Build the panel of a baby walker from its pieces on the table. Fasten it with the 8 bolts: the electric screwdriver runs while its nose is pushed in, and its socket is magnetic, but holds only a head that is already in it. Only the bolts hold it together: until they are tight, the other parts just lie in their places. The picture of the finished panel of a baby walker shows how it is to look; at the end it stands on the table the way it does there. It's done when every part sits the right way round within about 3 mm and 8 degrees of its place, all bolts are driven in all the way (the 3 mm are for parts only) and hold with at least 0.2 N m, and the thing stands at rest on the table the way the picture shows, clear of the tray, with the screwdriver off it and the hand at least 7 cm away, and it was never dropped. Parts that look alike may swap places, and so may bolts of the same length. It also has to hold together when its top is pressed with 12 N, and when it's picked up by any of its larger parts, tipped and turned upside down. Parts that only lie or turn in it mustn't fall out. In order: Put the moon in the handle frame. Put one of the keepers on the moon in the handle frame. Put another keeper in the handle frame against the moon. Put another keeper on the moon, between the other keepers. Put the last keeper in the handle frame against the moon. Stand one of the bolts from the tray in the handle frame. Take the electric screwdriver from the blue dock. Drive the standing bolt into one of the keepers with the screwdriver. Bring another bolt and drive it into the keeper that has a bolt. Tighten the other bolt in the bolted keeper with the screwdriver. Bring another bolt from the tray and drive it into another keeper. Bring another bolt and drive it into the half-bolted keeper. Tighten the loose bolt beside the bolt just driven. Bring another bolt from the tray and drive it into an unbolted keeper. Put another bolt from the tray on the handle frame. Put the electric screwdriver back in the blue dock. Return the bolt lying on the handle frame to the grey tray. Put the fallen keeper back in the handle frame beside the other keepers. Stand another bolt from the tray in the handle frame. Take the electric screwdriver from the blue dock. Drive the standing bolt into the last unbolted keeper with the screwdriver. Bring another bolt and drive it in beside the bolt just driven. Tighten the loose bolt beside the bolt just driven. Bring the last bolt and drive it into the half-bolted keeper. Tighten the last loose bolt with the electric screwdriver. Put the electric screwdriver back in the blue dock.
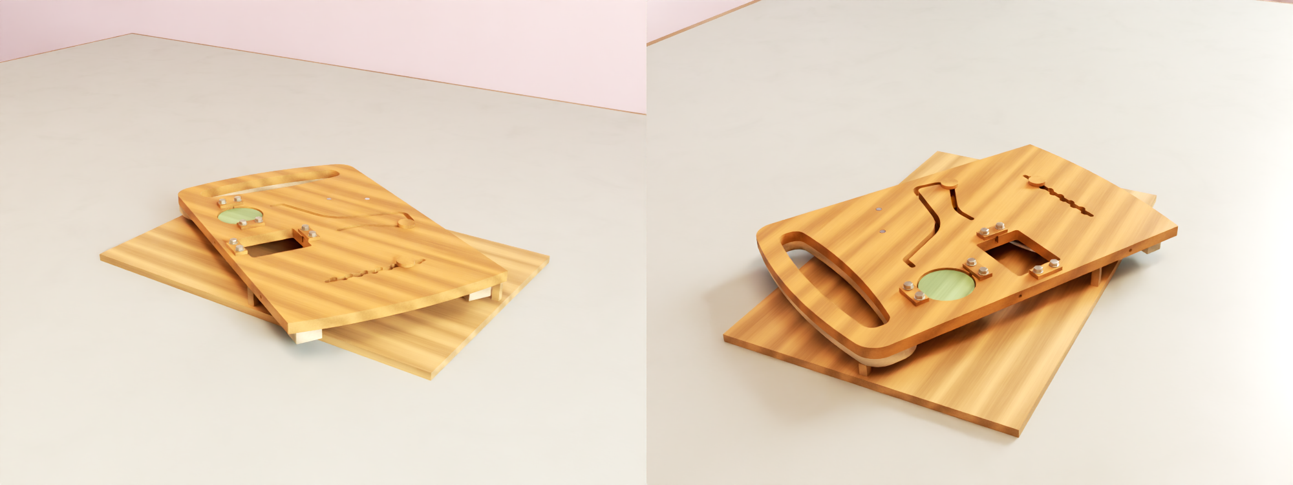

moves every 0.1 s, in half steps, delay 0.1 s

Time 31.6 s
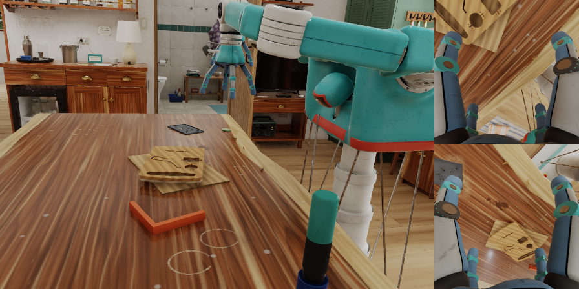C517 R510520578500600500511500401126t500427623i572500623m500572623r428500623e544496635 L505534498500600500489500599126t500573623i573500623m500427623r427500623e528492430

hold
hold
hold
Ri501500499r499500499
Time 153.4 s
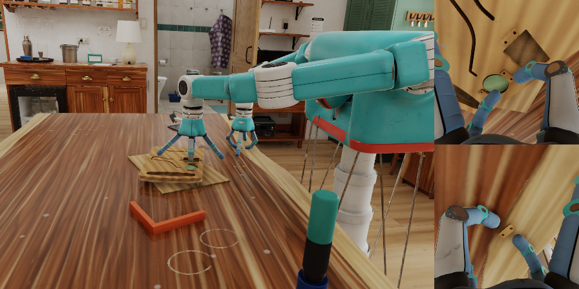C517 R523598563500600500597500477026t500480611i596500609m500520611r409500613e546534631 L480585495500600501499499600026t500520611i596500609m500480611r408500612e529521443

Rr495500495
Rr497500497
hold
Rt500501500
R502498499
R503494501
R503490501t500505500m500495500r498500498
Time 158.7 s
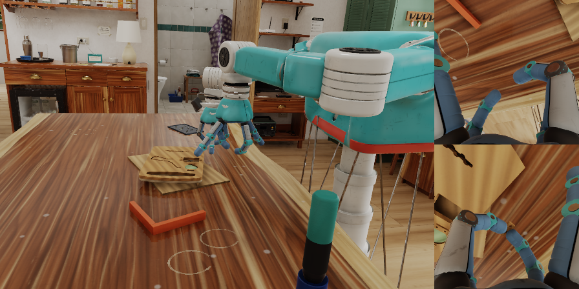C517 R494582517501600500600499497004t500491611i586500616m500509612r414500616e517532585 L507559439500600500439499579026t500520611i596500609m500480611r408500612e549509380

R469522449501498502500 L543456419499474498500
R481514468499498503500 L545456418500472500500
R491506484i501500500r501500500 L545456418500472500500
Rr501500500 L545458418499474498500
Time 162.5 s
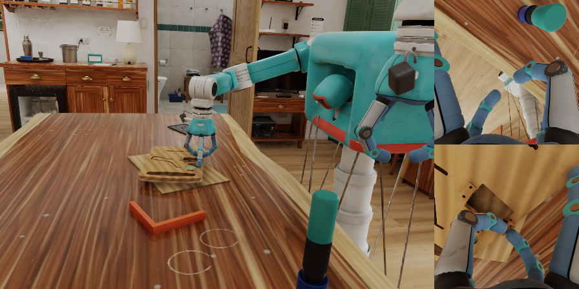C517 R486587505500600500600500500004t500491611i586500616m500509612r414500616e516532571 L551530349500600501401500489026t500520611i596500609m500480611r408500612e622473364

R501506497500504500500i502500499r499500499
R501504497m500497498r499500499
R502502499500502500500
Ri501500499r498500499
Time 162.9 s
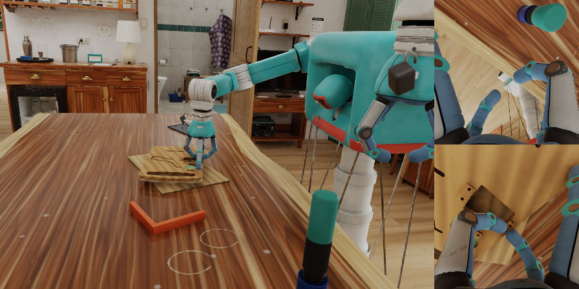C517 R486589505500600500600500498004t500491612i588500615m500508612r413500615e516533570 L551530349500600501401500489026t500520611i596500609m500480611r408500612e622473364

hold
Ri501500499
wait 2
Ri501500500
R500498500r499500500
R501500502
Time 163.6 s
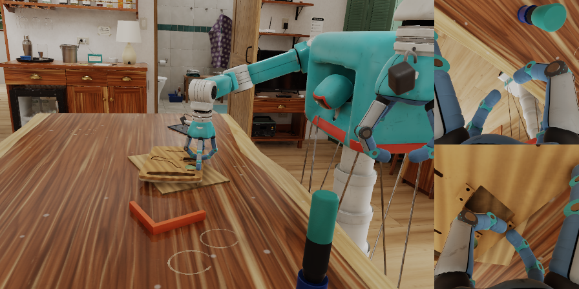C517 R486590505500600500600500497004t500491612i590500614m500508612r411500614e516533570 L551530349500600501401500489026t500520611i596500609m500480611r408500612e622473364

hold
R501500504i501500499r498500499
R502500506i502500498r498500498
R502498506i501500499
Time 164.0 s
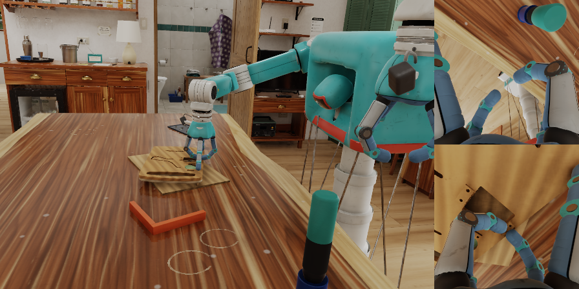C517 R486590505500600500600500497004t500491611i590500614m500509612r409500613e516533571 L551530349500600501401500489026t500520611i596500609m500480611r408500612e622473364

R502498506i499500500
R502498506
hold
R501498502
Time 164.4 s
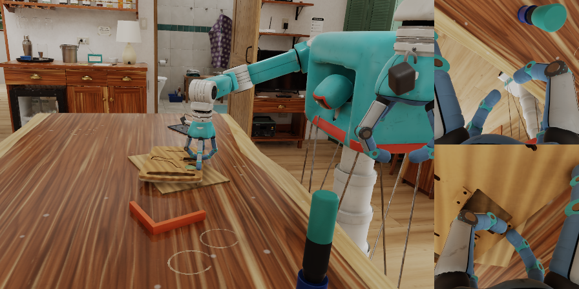C517 R486590506500600500600500498004t500491612i589500614m500509612r411500615e516534572 L551530349500600501401500489026t500520611i596500609m500480611r408500612e622473364

R499498498
R501498496
R502498493m500497499
R504498492
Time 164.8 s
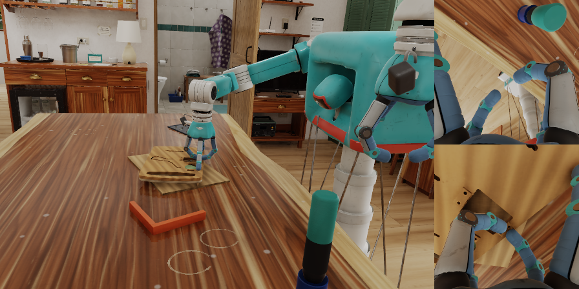C517 R486590505500600500600500497004t500491612i589500613m500509612r411500614e516534571 L551530350500600501401500489026t500520611i596500609m500480611r408500612e622473364

R505498496
R506500500m500498499r501500501
Rt500501500m500500499r499500499
Rt500499500m500501500r499500500
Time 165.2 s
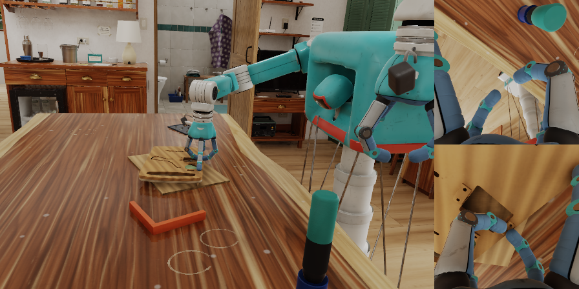C517 R487590505500600500600500497004t500491612i590500613m500509612r411500615e516534571 L551530349500600501401500489026t500520611i596500609m500480611r408500612e622473364

Rt500497500m500503500
Rt500496500m500504500
Rt500496500m500505500
Rr502500502
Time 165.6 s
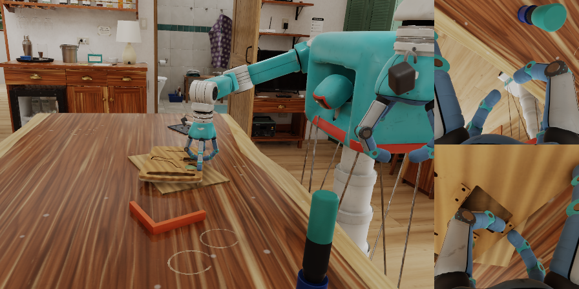C517 R487590505500600500600500497010t500488612i590500613m500511612r409500613e517534571 L551530349500600501401500489026t500520611i596500609m500480611r408500612e622473364

Rr502500501
R500496500t500498500i501500499m500503500r501500501
R500492500i502500499r498500499
R500486500t500497500m500503500r496500497
R500480500i504500497r495500496
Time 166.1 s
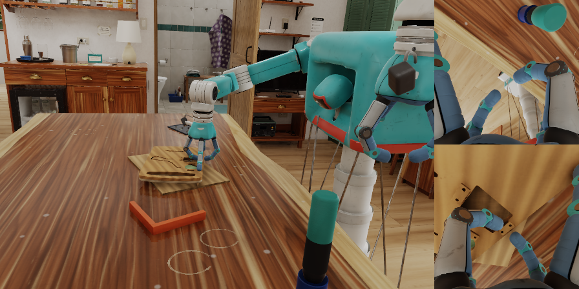C517 R487590505500600500600500497018t500484612i591500612m500516612r408500613e516533571 L551530349500600501401500489026t500520611i596500609m500480611r408500612e622473364

R500478500t500496499i504500497m500504499r496500497
R500478500
R500482500r498500498
R500488500i501500499m500501500
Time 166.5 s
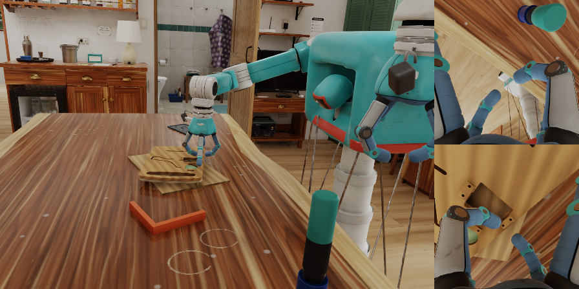C517 R487586505500600500600500498024t500481611i595500609m500519611r405500610e516532571 L551530349500600501401500489026t500520611i596500609m500480611r408500612e622473364

Rr499500499
hold
hold
hold
hold
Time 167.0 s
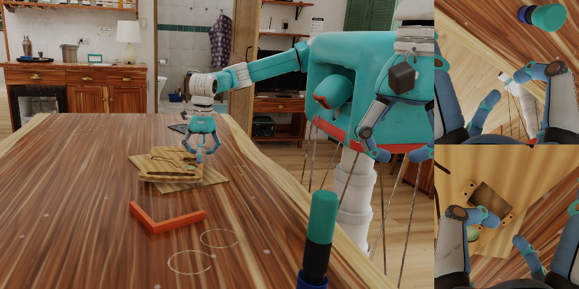C517 R487585505500600500600500497026t500480611i596500608m500520611r404500608e516531571 L551530349500600501401500489026t500520611i596500609m500480611r408500612e622473364

hold
hold
hold
hold
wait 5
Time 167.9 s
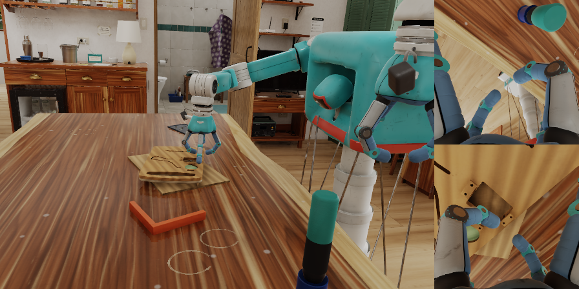C517 R487585505500600500600500497026t500480611i596500608m500520611r404500608e516531571 L551530349500600501401500489026t500520611i596500609m500480611r408500612e622473364

hold
hold
hold
hold
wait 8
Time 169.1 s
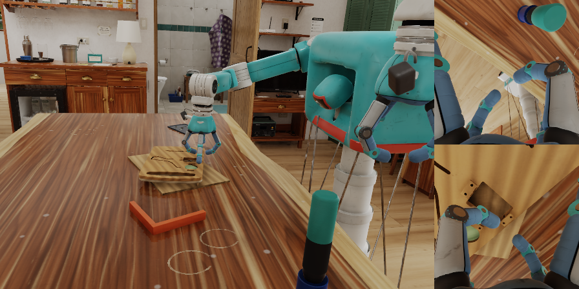C517 R487585505500600500600500497026t500480611i596500608m500520611r404500608e516531571 L551530349500600501401500489026t500520611i596500609m500480611r408500612e622473364

hold
hold
hold
hold
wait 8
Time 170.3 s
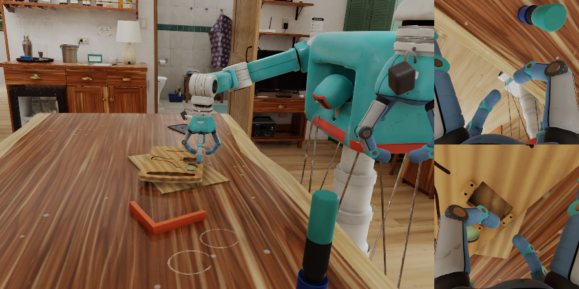C517 R487585505500600500600500497026t500480611i596500608m500520611r404500608e516531571 L551530349500600501401500489026t500520611i596500609m500480611r408500612e622473364

hold
hold
hold
hold
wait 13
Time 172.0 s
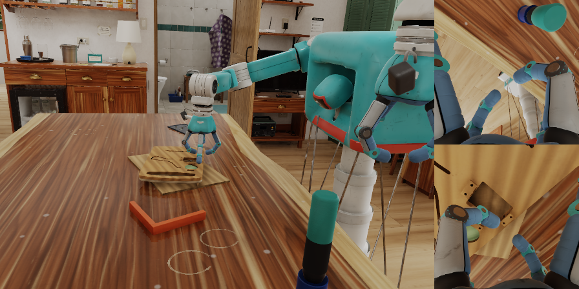C517 R487585505500600500600500497026t500480611i596500608m500520611r404500608e516531571 L551530349500600501401500489026t500520611i596500609m500480611r408500612e622473364

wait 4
R502494512500502500500t500501500m500499500
R502488531500504500500i497500502m500498499r503500502
R502482556500508500500i496500504r504500503
R503476579500514500500r504500504
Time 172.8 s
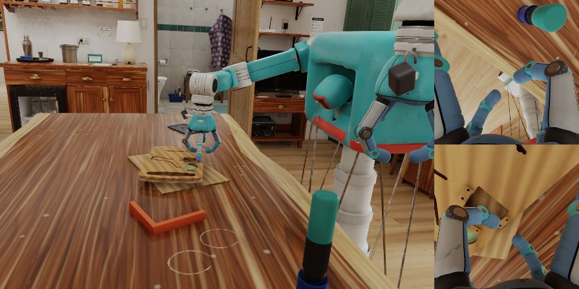C517 R487585508500600500600500496025t500481611i596500609m500519611r405500609e516531574 L551530349500600501401500489026t500520611i596500609m500480611r408500612e622473364

R503474592500518500500t500501500i496500503m500499500
R502478596500520500500i499500501r503500502
R501484599499522498500i499500500m500499500r501500501
R503486598499522498500t500501500i499500501m500499500
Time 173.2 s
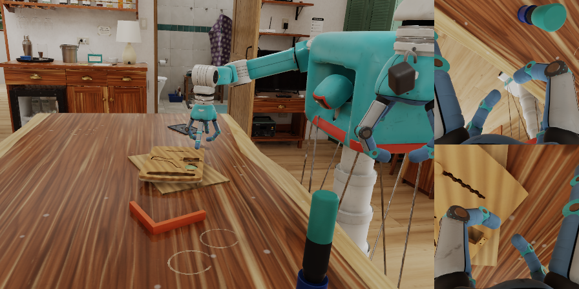C517 R487580530500600500598500481022t500482611i592500612m500518610r409500613e519529597 L551530349500600501401500489026t500520611i596500609m500480611r408500612e622473364

R503484598500524500500m500499500r501500501
R504482596502524499500m500499500r500500499
R504482596502522499500t500501500i500500499m500499500r499500499
R504484596500522500500i502500499r500500499
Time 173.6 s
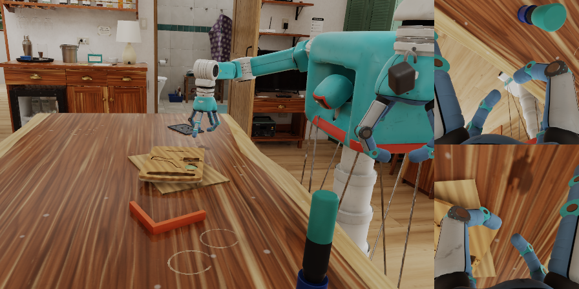C517 R487577548500600500594500466021t500482611i591500613m500517610r410500613e525527610 L551530350500600501401500489026t500520611i596500609m500480611r408500612e622473364

R505486597500524500500i501500499m500499500r501500501
R502486601500524500500t500501500i499500501
R501486599500524500500m500499500
R503484598500524500500
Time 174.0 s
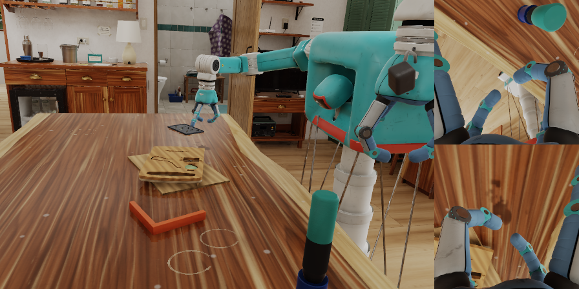C517 R488575573500600500585500448019t500483611i591500613m500516610r409500613e538521629 L551530349500600501401500489026t500520611i596500609m500480611r408500612e622473364

R504484596499522498500t500501500m500499500
R503484598500522500500
R503486598502524499500m500499500
R501486599502524499500
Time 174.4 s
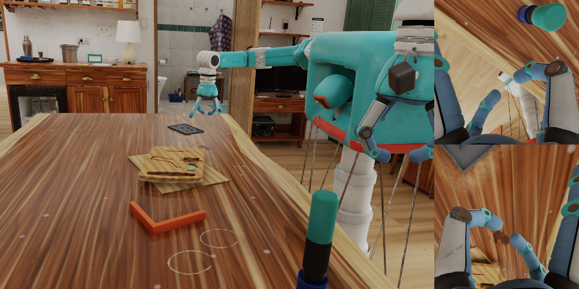C517 R488572592500600500576500435017t500484611i590500614m500515610r410500614e546516636 L551530349500600501401500489026t500520611i596500609m500480611r408500612e622473364

R501486599500520500500t500501500m500499500
R502486601500518500500
R503486592500516500500m500499500
R502486582500512500500
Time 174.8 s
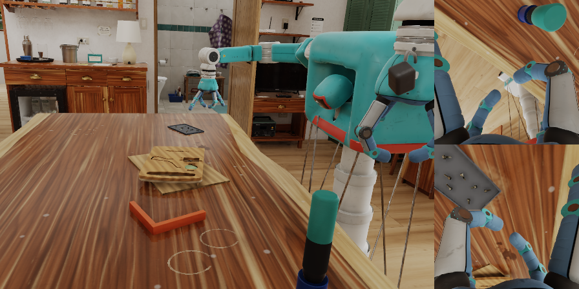C517 R489570614500600500565500424015t500485611i590500614m500514610r410500614e555510642 L551530350500600501401500489026t500520611i596500609m500480611r408500612e622473364

R501488561500508500500t500501500m500499500
R503490541500506500500
R504494524m500499500
R501494510
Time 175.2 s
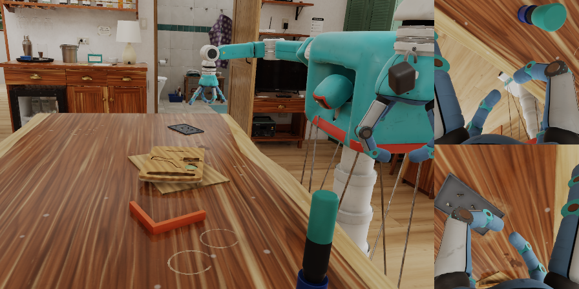C517 R489568628501600499559499419013t500486611i590500614m500513610r410500614e559506644 L551530350500600501401500489026t500520611i596500609m500480611r408500612e622473364

Rt500501500m500499500
hold
hold
Rm500499500
Rt500501500 B501500500
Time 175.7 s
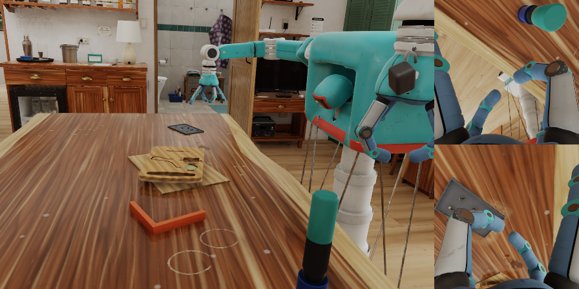C517 R489568629501600500559499419011t500487611i590500614m500512610r410500614e559506644 L551530350500600501401500489026t500520611i596500609m500480611r408500612e622473364

B510500500
Rm500499500 L500496500 B524500499
R496500499 L492498501500500500500 B537500499
R496500501 L490500501 B543500498
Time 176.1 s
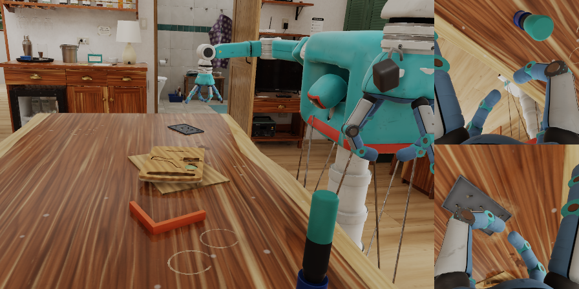C517 R482567628500600500559500419010t500488610i590500614m500511610r410500614e554506644 L544530349500600500401500489026t500520611i596500609m500480611r408500612e617473364

R501498502t500501500m500499500 B542500498
R505496503 L503496501 B533500498
R507494502501502502500 B519500498
Rm500499500
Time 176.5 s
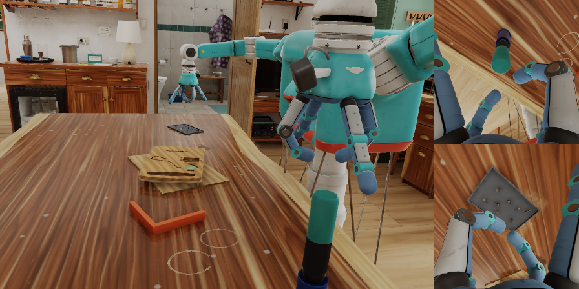C517 R466568627501600500558499419008t500489610i590500614m500510610r410500614e537506642 L526530347500600501401500490026t500520611i596500609m500480611r408500612e598473362

R506494500 L513494500
R499498496500498500500t500501500 L508498497
Rt500500501i506500495m500501501r494500495
hold
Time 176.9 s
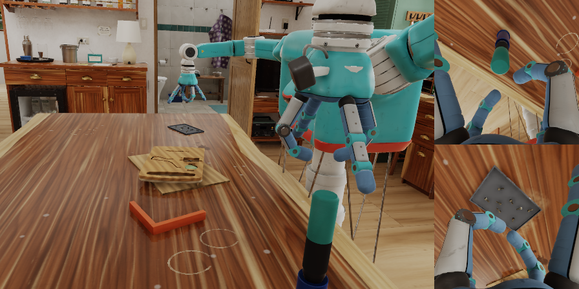C517 R466568626500600500558500419007t500489610i590500614m500510610r410500614e536506642 L527530347500600500401500490026t500520611i596500609m500480611r408500612e598472362

hold
hold
L498496501
Ri501500499
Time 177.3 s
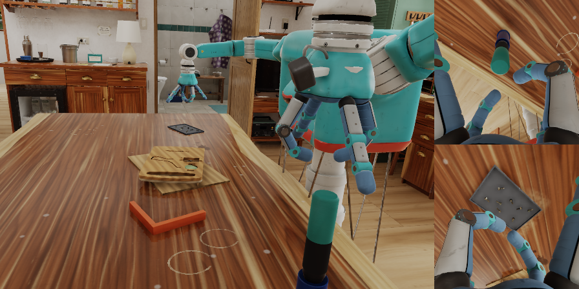C517 R466568626500600500559500419008t500489611i595500609m500511611r404500609e536506642 L527530347500600500401500490026t500520611i596500609m500480611r408500612e598472362

L502498499
hold
hold
hold
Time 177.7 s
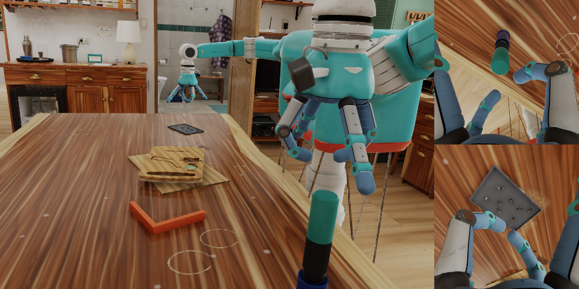C517 R466568626500600500559500419008t500489611i596500609m500511611r404500609e536506642 L527530347500600500401500490026t500520611i596500609m500480611r408500612e598472362

hold
hold
hold
hold
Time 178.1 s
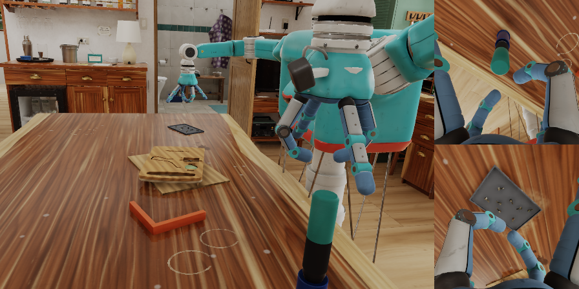C517 R466568626500600500559500419008t500489611i596500608m500511611r404500609e536506642 L527530347500600500401500490026t500520611i596500609m500480611r408500612e598472362

hold
hold
hold
hold
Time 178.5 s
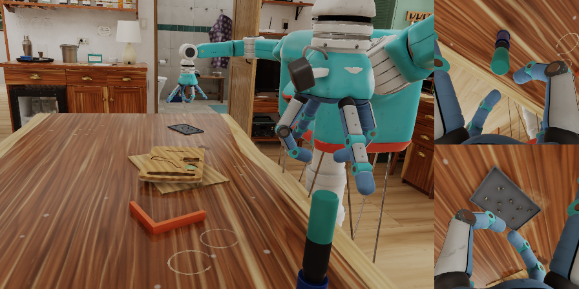C517 R466568626500600500559500419008t500489611i596500608m500511611r404500609e536506642 L527530347500600500401500490026t500520611i596500609m500480611r408500612e598472362

hold
hold
hold
hold
